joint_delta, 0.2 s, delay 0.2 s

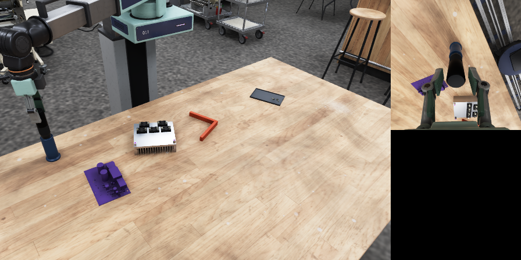R joints 58 90 158 158 1 -91 -119, 464 -651 186, 1 2 -100, -87 49 0, 48. Torso joints 685. Base. Camera 1345 -763 723, -60 52 -61, 63 78 4

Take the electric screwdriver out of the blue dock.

R499470500500500531500500 B500500500
